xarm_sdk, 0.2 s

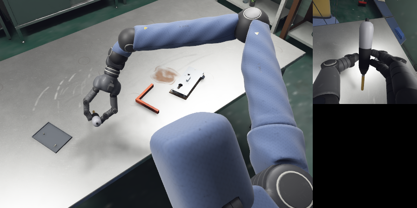R 699 49 124, -39 61 -69, 43 79 44, 26, tips 0 -26 176, 15 23 178, -15 23 177. Base. Camera -23 142 997, 58 -30 -76, -45 -89 0
arm.set_servo_cartesian([699.4, 49.2, 124.3, 147.3, -34.7, 171.4])
arm.set_gripper_position(147)
arm.move_thumb(0.0, -25.9, 175.8)
arm.move_index(15.2, 22.9, 177.5)
arm.move_middle(-15.2, 22.9, 177.3)
base.move(0.0, 0.0, 0.0)

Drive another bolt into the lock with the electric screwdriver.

arm.set_servo_cartesian([690.6, 96.4, 117.4, 149.9, -30.3, 175.5])
arm.set_gripper_position(63)
arm.move_thumb(0.0, 1.7, 164.4)
arm.move_index(15.2, -0.5, 167.8)
arm.move_middle(-15.2, -0.9, 168.1)
base.move(0.0, -0.1, 0.0)
